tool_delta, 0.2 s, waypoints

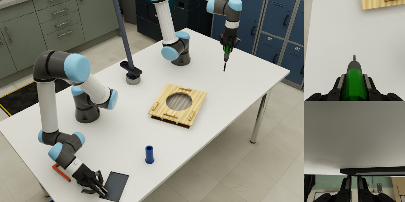R -265 1173 743, 72 58 -39, 47 0 88, 11. L 440 925 1563, -1 100 0, -85 -1 52, 30. Camera 1202, -2 65 76, 100 3 0

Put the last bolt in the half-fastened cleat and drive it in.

R501503500500500500500 L500500499500500500488
